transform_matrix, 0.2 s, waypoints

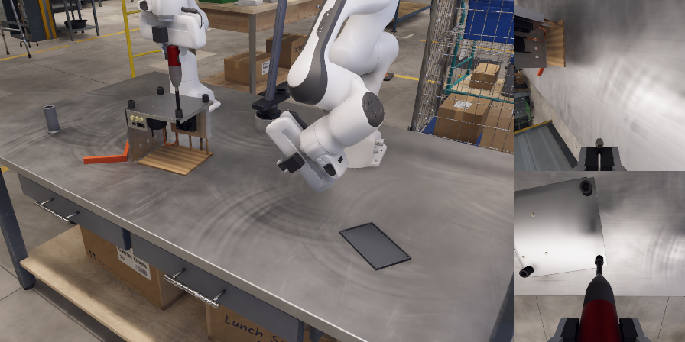R 450 4 1116, -1 -1 -100, 0 100 -1, 34. L 452 352 902, 0 -73 -68, -15 67 -72, 2. Camera 1266 853 1408, -71 -51 -48, -58 81 0
right matrix: -1.000 0.000 -0.005 0.450 0.000 1.000 -0.009 0.004 0.005 -0.009 -1.000 1.116; gripper: 0.034
left matrix: -0.988 -0.152 -0.003 0.452 -0.101 0.674 -0.732 0.352 0.113 -0.723 -0.681 0.902; gripper: 0.002

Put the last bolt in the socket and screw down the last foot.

right matrix: -1.000 0.000 -0.006 0.450 0.000 1.000 -0.010 0.004 0.006 -0.010 -1.000 1.116; gripper: 0.000
left matrix: -0.957 -0.290 0.001 0.453 -0.184 0.606 -0.774 0.335 0.224 -0.741 -0.633 0.908; gripper: 0.000
